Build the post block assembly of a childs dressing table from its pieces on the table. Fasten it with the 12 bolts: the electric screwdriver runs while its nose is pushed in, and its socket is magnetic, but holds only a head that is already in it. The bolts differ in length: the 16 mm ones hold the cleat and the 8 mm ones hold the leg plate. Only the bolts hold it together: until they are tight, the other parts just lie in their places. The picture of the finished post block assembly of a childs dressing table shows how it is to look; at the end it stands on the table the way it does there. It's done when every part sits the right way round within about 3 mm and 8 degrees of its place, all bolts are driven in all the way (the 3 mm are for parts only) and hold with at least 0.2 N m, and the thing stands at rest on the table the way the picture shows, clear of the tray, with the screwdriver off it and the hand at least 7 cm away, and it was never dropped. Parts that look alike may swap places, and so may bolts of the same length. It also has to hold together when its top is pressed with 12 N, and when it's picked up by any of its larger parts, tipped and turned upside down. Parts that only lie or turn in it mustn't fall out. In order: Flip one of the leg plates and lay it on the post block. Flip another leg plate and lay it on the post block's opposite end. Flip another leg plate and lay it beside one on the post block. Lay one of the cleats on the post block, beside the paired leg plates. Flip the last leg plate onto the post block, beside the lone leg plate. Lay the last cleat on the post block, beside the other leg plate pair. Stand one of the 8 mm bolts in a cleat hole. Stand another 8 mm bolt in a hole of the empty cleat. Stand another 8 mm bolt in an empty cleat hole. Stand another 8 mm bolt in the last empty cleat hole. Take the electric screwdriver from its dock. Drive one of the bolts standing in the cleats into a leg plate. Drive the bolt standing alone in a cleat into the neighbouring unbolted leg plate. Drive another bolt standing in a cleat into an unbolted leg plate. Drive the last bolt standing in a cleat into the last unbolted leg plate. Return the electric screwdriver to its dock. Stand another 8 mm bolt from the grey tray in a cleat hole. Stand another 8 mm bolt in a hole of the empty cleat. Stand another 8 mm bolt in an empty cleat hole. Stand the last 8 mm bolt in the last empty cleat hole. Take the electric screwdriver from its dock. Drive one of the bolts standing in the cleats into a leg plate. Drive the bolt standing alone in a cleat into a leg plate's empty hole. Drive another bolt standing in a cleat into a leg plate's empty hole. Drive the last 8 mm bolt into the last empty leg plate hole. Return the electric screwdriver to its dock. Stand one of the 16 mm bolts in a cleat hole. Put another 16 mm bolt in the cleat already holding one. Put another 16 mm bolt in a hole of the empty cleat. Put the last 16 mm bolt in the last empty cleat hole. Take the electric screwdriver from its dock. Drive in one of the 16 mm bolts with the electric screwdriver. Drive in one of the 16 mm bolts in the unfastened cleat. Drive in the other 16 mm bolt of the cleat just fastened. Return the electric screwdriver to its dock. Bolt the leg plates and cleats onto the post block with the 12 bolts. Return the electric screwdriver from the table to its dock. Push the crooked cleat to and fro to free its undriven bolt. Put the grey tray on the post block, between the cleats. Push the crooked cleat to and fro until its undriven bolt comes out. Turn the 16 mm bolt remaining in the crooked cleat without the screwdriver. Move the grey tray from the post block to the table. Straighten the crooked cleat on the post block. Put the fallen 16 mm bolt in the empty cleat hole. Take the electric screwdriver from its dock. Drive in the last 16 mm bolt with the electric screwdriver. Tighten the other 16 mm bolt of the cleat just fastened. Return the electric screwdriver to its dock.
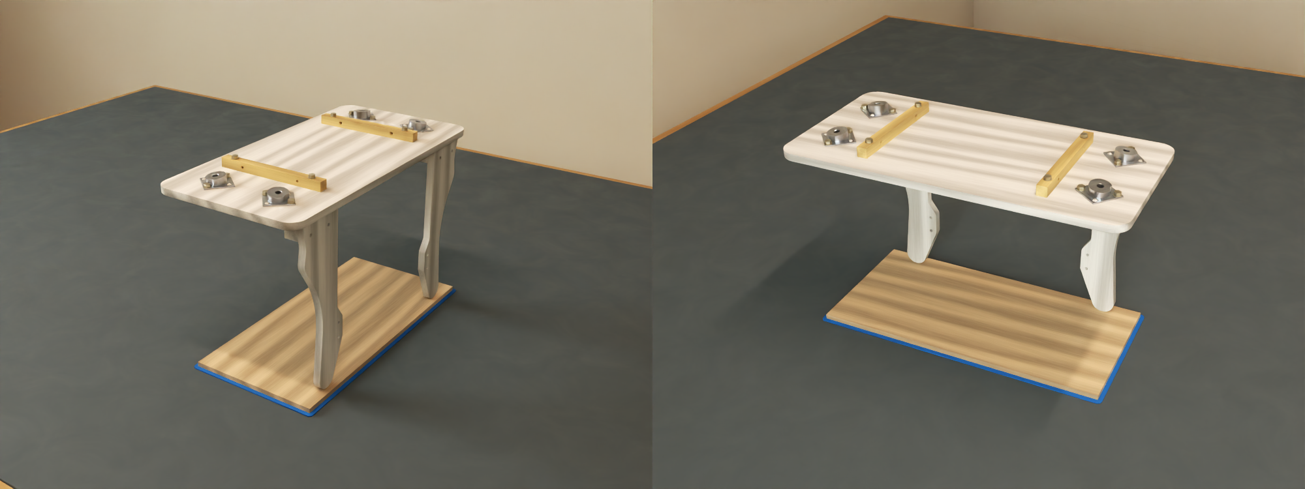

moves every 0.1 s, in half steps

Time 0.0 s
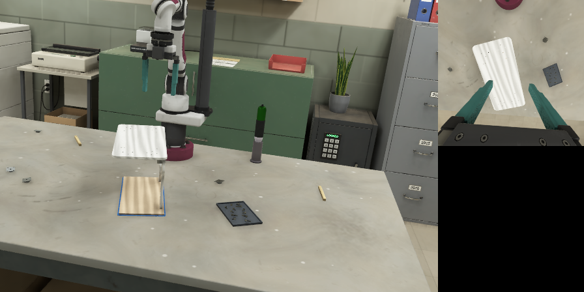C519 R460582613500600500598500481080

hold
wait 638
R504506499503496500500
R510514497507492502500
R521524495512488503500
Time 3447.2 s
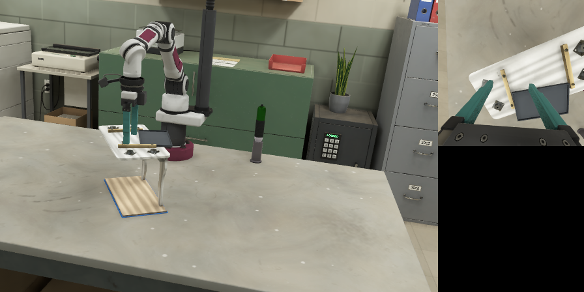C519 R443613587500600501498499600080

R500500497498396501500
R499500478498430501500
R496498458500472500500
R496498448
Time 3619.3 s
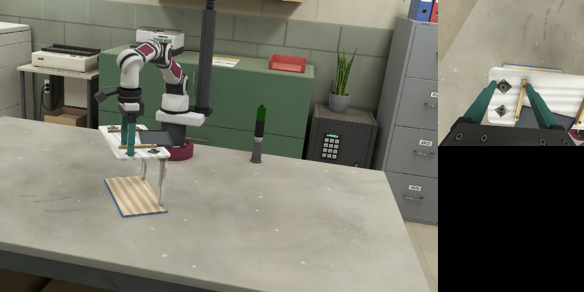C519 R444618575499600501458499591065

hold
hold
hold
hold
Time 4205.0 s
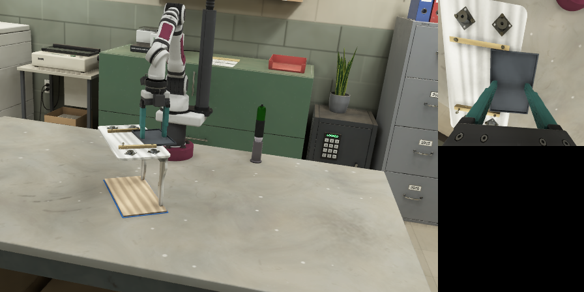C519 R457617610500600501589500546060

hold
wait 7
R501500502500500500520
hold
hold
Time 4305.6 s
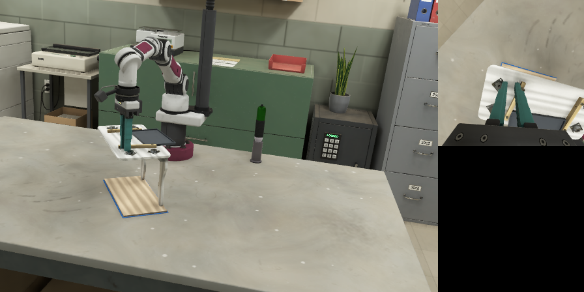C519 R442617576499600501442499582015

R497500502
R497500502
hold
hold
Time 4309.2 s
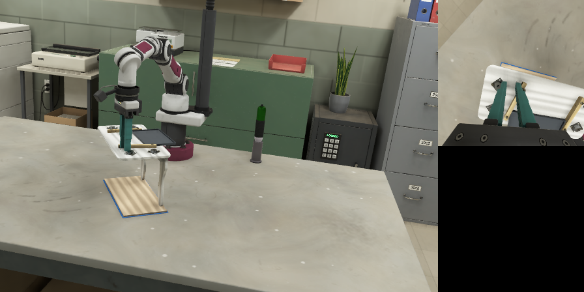C519 R442617576500600501443499582018

hold
hold
hold
hold
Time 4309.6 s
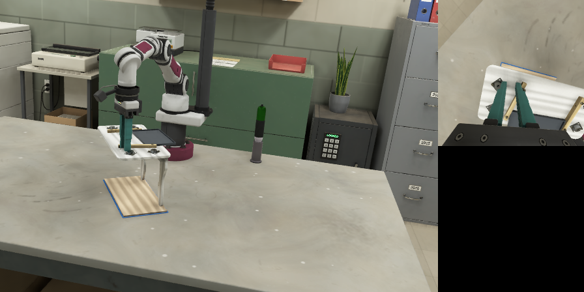C519 R442617576500600501443499582018

hold
hold
hold
hold
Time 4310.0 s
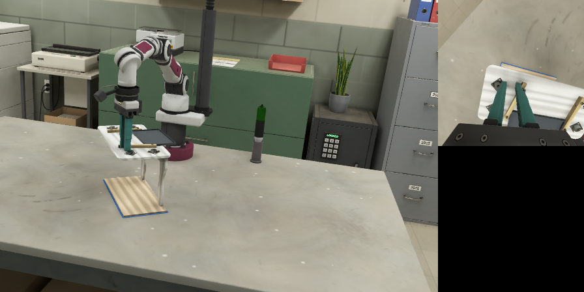C519 R442617576500600501443499582019

hold
hold
hold
hold
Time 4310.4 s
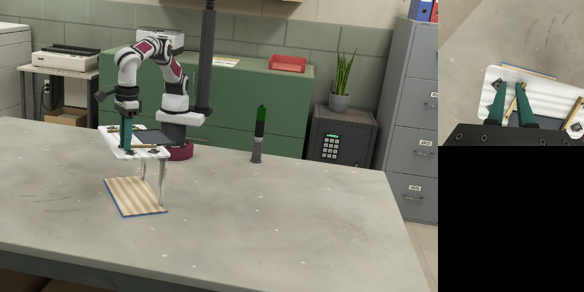C519 R442617576500600501443499582019

hold
hold
hold
hold
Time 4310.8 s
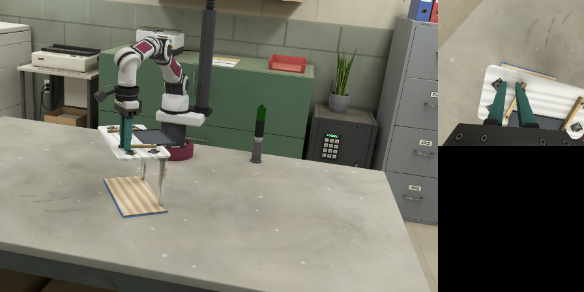C519 R442617576500600501443499582019

hold
hold
R497500500501496502491
hold
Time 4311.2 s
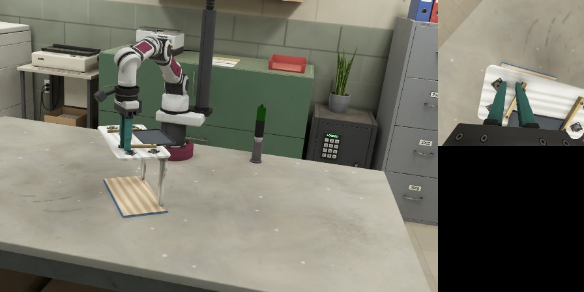C519 R442617576499600501443499582015

hold
hold
hold
R500492500
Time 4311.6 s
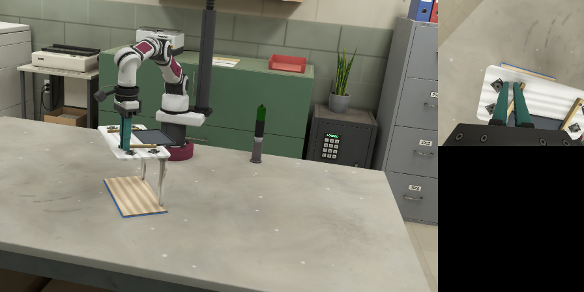C519 R441617576499600501442498581009

R500482500
R503478500
R503480500500502500500
R500486500500518500500
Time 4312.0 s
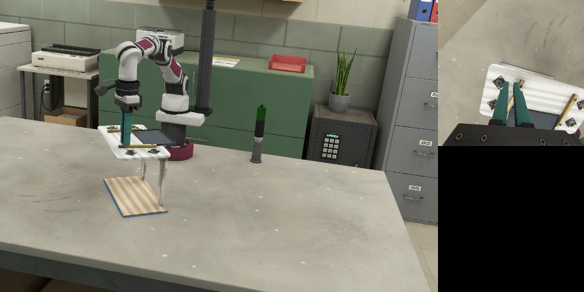C519 R442613576499600501443499582009

R500494500500534500500
R506500495500528500500
R513500490500512500540
R510500493500502500540
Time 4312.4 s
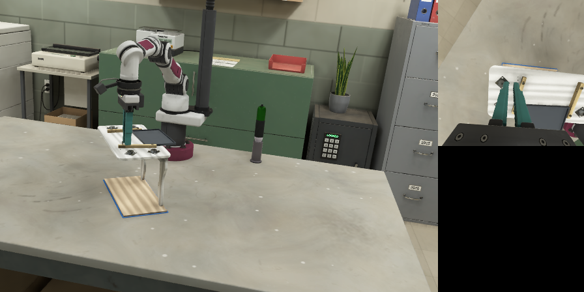C519 R443612575499600501457499590009

R505500496500500500540
R503500500500500500540
R500500500500500500540
R500500500500500500537
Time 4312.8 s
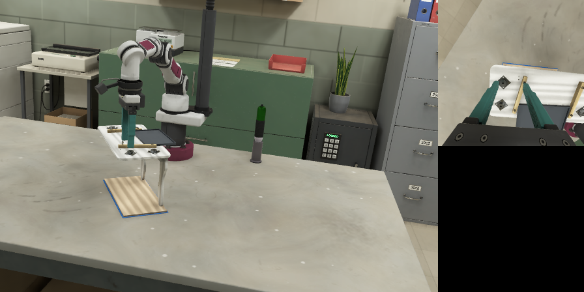C519 R443612575499600501457499590061

hold
hold
hold
R500510500
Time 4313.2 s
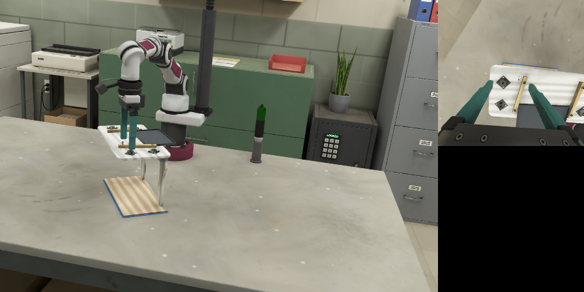C519 R443612575499600501457499590079

R498518501
R498520501
R500518500
R500514500
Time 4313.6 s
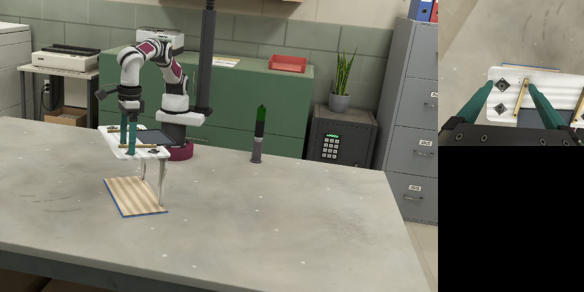C519 R443617575499600501457498590079

R502510499
hold
hold
R500500500
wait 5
R500500500500498500492
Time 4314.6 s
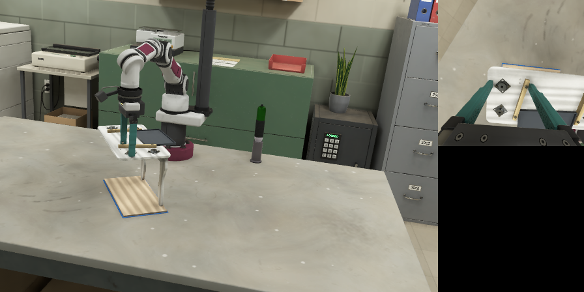C519 R444618575499600501457499590079

hold
hold
hold
R500500500500502500483
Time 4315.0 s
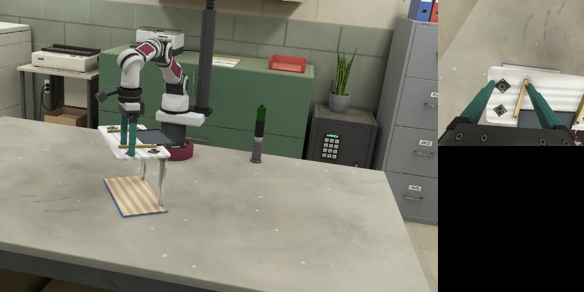C519 R444618575499600501456499590072

hold
R498502501
R500502500
R499500498
